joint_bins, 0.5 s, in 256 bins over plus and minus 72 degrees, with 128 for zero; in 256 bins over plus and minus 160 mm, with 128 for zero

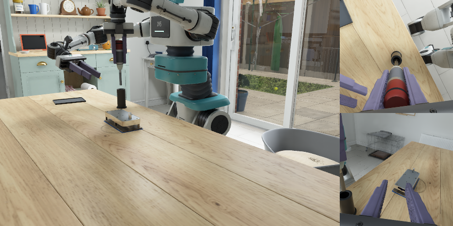R joints 83 23 -98 59 -20 80 81, 466 18 926, -47 81 -35, 86 51 0, 40. L joints 108 10 -87 105 -71 91 -5, 333 -26 977, 0 0 -100, -98 19 0, 31. Torso joints 299. Base. Camera 763 1348 1112, -43 -87 -26, -90 44 0

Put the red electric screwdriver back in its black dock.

128 128 128 128 128 128 128 80 124 128 124 131 123 124 130 0 128 128 128 128
